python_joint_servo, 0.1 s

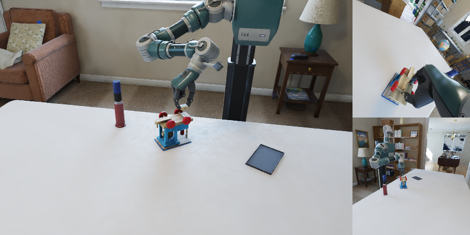R joints 42 54 -51 126 30 -113 101, 461 -247 158, 0 1 -100, 60 -80 -1, 14, tips 15 27 124, 15 67 125, 6 45 63, -10 43 56, -22 42 51. Torso joints 706. Base. Camera 1398 -135 662, -85 -13 -51, -15 99 1
arm.servo_j([0.728, 0.948, -0.898, 2.193, 0.519, -1.972, 1.769])
arm.gripper.move(0.014)
arm.move_thumb(0.015, 0.027, 0.124)
arm.move_index(0.015, 0.067, 0.125)
arm.move_middle(0.006, 0.045, 0.063)
arm.move_ring(-0.010, 0.043, 0.056)
arm.move_little(-0.022, 0.042, 0.051)
torso.move(0.706)
base.move(0.000, 0.000, 0.000)

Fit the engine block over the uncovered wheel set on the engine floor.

arm.servo_j([0.698, 0.957, -0.909, 2.186, 0.489, -1.945, 1.784])
arm.gripper.move(0.000)
arm.move_thumb(0.016, 0.039, 0.121)
arm.move_index(0.017, 0.056, 0.122)
arm.move_ring(-0.011, 0.042, 0.056)
arm.move_little(-0.021, 0.041, 0.051)
